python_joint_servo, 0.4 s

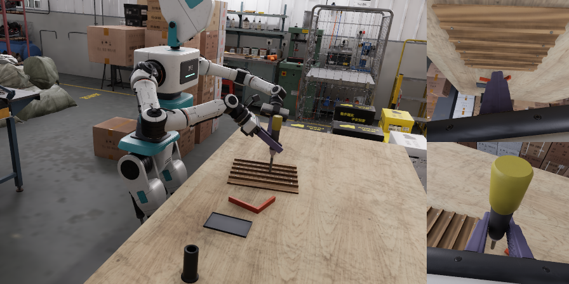R joints 57 53 -61 115 -144 60 49, 606 -188 206, 77 21 -60, 26 -97 0, 30. L joints 71 44 -79 85 116 -57 135, 527 78 146, 5 -73 -68, 96 23 -18, 0. Torso joints 354. Base. Camera 757 -1478 678, -29 89 -35, 94 33 7
right.servo_j([1.000, 0.922, -1.072, 2.009, -2.517, 1.044, 0.847])
right.gripper.move(0.030)
left.servo_j([1.241, 0.774, -1.381, 1.492, 2.023, -0.991, 2.357])
left.gripper.move(0.000)
torso.move(0.354)
base.move(0.000, 0.000, 0.000)

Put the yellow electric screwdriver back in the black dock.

right.servo_j([0.925, 1.096, -0.986, 2.089, -2.568, 1.131, 1.010])
right.gripper.move(0.000)
left.servo_j([1.240, 0.774, -1.382, 1.492, 2.022, -0.991, 2.356])
